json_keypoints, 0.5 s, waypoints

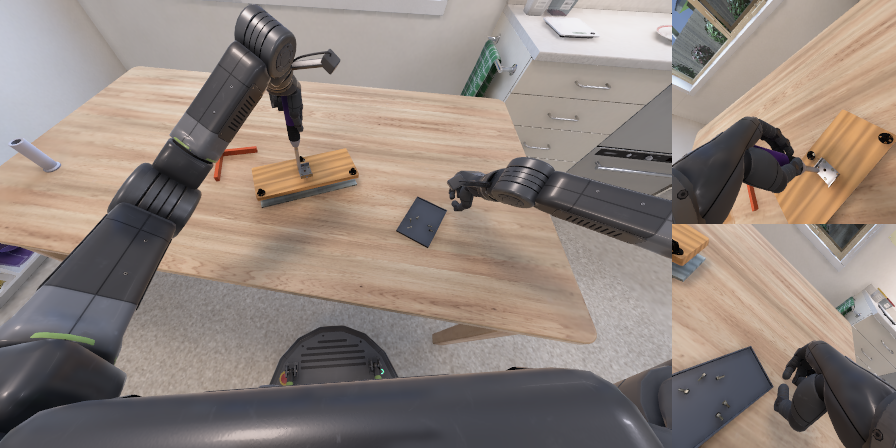R 471 -352 57, 0 1 -100, 99 -12 0, 1, tips 17 36 106, 18 59 108, 7 44 74, -10 40 66, -21 39 60. L 631 67 203, -6 5 -100, -100 4 7, 11, tips 31 -35 121, 25 -59 125, 7 -65 125, -12 -42 57, -22 -42 51. Base. Head -3 53. Camera 109 -7 555, 53 -3 -85, -6 -100 0
{"right": {"points": [471.5, -352.9, 176.8, 461.2, -351.1, 56.8, 481.7, -353.6, 56.8], "thumb": [17.1, 35.6, 106.0], "index": [18.2, 58.7, 107.8], "middle": [6.5, 43.7, 74.3], "ring": [-9.9, 40.2, 66.1], "little": [-21.2, 38.7, 59.6]}, "left": {"points": [638.7, 60.4, 322.5, 615.3, 67.1, 203.9, 646.6, 65.9, 201.8], "thumb": [30.7, -35.3, 121.0], "index": [24.5, -58.8, 124.7], "middle": [7.1, -64.8, 125.1], "ring": [-11.5, -42.5, 56.6], "little": [-22.1, -41.5, 51.2]}, "base": [0.0, 0.0, 0.000], "head": [-0.059, 0.922]}

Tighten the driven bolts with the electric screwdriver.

{"right": {"points": [470.9, -353.6, 177.0, 461.0, -351.3, 57.0, 480.8, -353.8, 57.0], "thumb": [17.2, 35.4, 106.1], "index": [18.2, 58.6, 107.8], "middle": [6.5, 43.7, 74.4], "ring": [-9.9, 40.2, 65.8], "little": [-21.0, 38.6, 59.6]}, "left": {"points": [640.1, 61.5, 318.0, 600.5, 69.4, 200.9, 661.8, 67.1, 196.1], "thumb": [9.0, -14.5, 124.3], "index": [24.0, -70.7, 125.7], "middle": [5.9, -71.2, 125.1], "ring": [-9.7, -40.0, 66.8], "little": [-20.9, -39.3, 57.5]}, "base": [-0.1, -0.1, 0.000]}
